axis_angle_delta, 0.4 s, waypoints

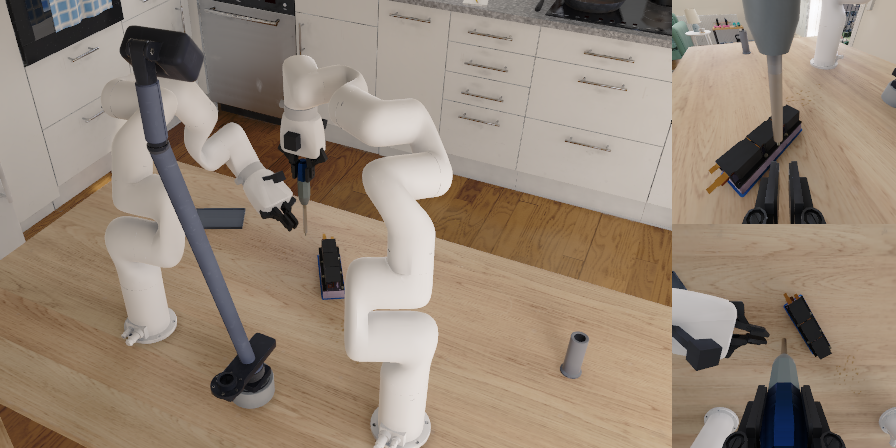R 419 96 315, -1 0 -100, 0 -100 0, 29. L 434 153 133, -31 -84 -44, -94 34 0, 8. Camera -847 -647 1240, 71 37 -60, 46 -89 0

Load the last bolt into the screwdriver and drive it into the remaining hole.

right position: 5.3 -0.6 -4.4; rotation: 0.03 0.01 -1.00 13.4; gripper: 0.0
left position: 0.0 0.0 0.0; rotation: -0.21 0.52 0.82 0.3; gripper: 0.9
